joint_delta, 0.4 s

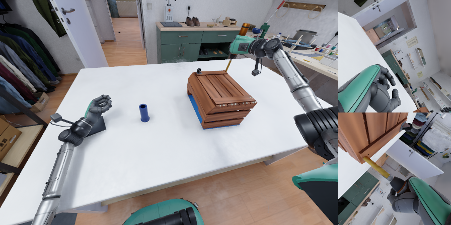R joints 64 54 -25 60 90 -33 -127, 747 -542 1047, 86 -49 -13, 47 87 -14, 0, tips 34 64 102, 20 39 66, 5 38 67, -10 34 62, -22 32 59. L joints 21 12 -2 83 113 -38 0, 621 135 876, 25 -95 20, -97 -26 0, 1, tips 17 -35 107, 18 -59 108, 6 -44 74, -10 -40 66, -21 -39 60. Torso joints 197. Base. Head -14 37. Camera 161 -20 1243, 65 -19 -74, -23 -97 4

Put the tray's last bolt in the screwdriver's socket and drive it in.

R493496504497506508482500t500500500i501508490m499509492r499510493l500507490 L501500499499499501500499t500500500i500500500m500500500r500500499l500500500 B500500500
